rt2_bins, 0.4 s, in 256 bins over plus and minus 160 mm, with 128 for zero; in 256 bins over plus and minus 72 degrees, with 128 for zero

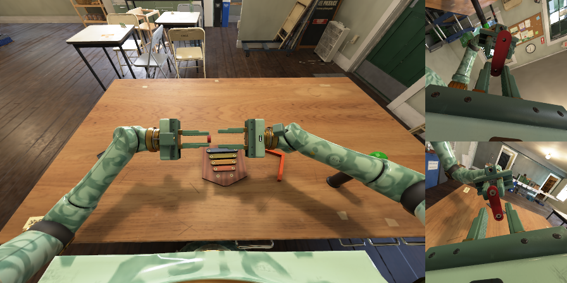R 422 -33 219, 0 100 0, 80 0 60, 33. L 408 17 236, 0 -100 0, 80 0 60, 20. Base. Camera 162 -1 552, 60 -1 -80, -1 -100 0

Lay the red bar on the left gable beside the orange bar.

0 129 146 126 128 128 128 155 128 128 128 128 128 128 215 128 128 128
